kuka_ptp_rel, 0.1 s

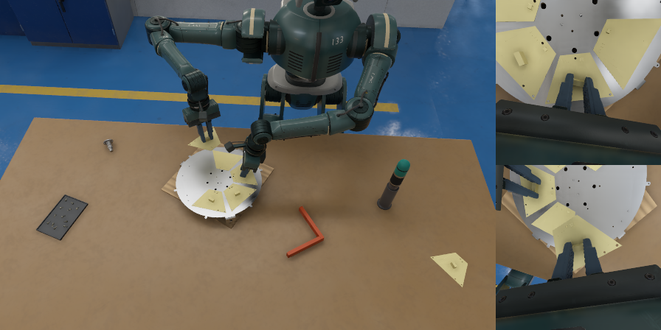R joints 92 96 -92 132 -91 76 5, 339 -349 142, 22 13 -97, 52 -85 0, 17. L joints 78 -15 -92 64 -99 71 -9, 410 -219 55, 1 -27 -96, -100 -3 0, 17. Torso joints 327. Base. Camera 1233 -150 1173, -60 -4 -80, -7 100 0

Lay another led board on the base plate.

R: PTP_REL {A1 -0.63, A2 -0.76, A3 -0.48, A4 -1.18, A5 -0.54, A6 -0.91, A7 -0.41}
R: GRIP(10.8)
L: GRIP(10.6)
